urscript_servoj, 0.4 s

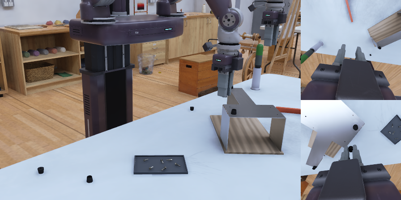R joints -21 40 40 64 0 37 21, 485 -29 932, 0 -1 -100, 1 -100 1, 14. L joints 27 29 18 96 0 37 -26, 429 375 1041, 1 0 -100, 1 -100 0, 34. Torso joints 814. Base. Camera 1001 -877 1231, -67 67 -32, 71 71 1
servoj([-0.3625, 0.6916, 0.7019, 1.1087, -0.0074, 0.6446, 0.3658]) # right
rq_move(216) # right
servoj([0.4649, 0.5077, 0.3090, 1.6699, 0.0020, 0.6493, -0.4610]) # left
rq_move(162) # left
set_torso([0.814])
set_base([0.000, 0.000, 0.0000])

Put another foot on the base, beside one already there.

servoj([-0.3908, 0.7782, 0.6567, 1.0293, 0.0043, 0.6776, 0.3829]) # right
rq_move(255) # right
servoj([0.4648, 0.5064, 0.3092, 1.6713, 0.0029, 0.6497, -0.4618]) # left
set_base([0.000, 0.000, 0.0001])
